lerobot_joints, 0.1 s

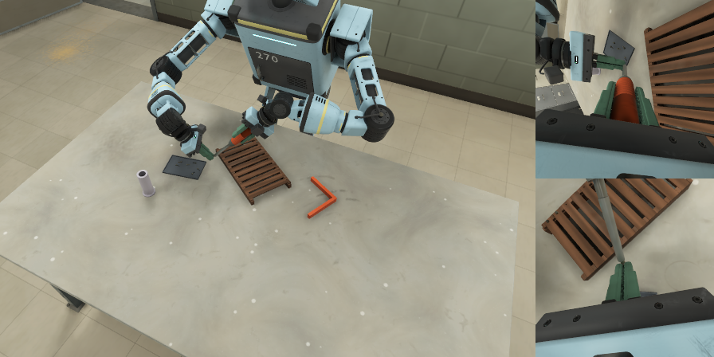R joints 80 30 -61 82 93 -84 108, 506 -100 83, -24 51 -82, 91 42 0, 2. L joints 91 39 -77 121 -118 54 -73, 457 6 183, 29 -65 -71, -29 64 -71, 29. Torso joints 429. Base. Camera 1301 524 1118, -58 -28 -76, -43 90 0
{"right_j1.pos": 79.8, "right_j2.pos": 30.5, "right_j3.pos": -61.1, "right_j4.pos": 82.2, "right_j5.pos": 92.6, "right_j6.pos": -83.5, "right_j7.pos": 107.9, "right_grip.pos": 2, "left_j1.pos": 90.7, "left_j2.pos": 38.5, "left_j3.pos": -77.0, "left_j4.pos": 121.5, "left_j5.pos": -118.4, "left_j6.pos": 54.1, "left_j7.pos": -72.9, "left_grip.pos": 27, "t1.pos": 428.8, "forward.pos": 0.0, "left.pos": 0.0, "turn_left.pos": 0.0}

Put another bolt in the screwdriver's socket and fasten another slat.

{"right_j1.pos": 79.8, "right_j2.pos": 30.5, "right_j3.pos": -61.1, "right_j4.pos": 82.2, "right_j5.pos": 92.7, "right_j6.pos": -83.5, "right_j7.pos": 107.9, "right_grip.pos": 0, "left_j1.pos": 90.8, "left_j2.pos": 38.5, "left_j3.pos": -76.9, "left_j4.pos": 121.1, "left_j5.pos": -118.1, "left_j6.pos": 54.0, "left_j7.pos": -73.3, "left_grip.pos": 0, "t1.pos": 428.9, "forward.pos": 0.0, "left.pos": 0.0, "turn_left.pos": 0.0}
